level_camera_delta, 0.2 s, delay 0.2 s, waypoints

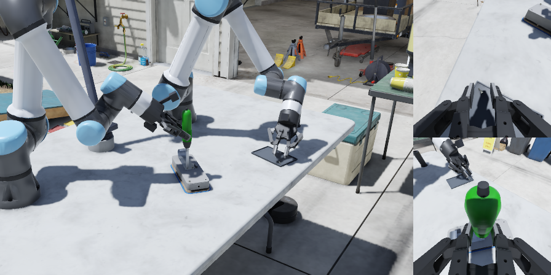R -63 591 1404, 79 61 9, 12 -2 -99, 31. L 288 708 1536, -26 71 -66, -93 0 36, 30. Camera 758, 1 40 92, 100 -2 0

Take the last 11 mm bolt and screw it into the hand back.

R498501499501500500490 L500500500500500500500
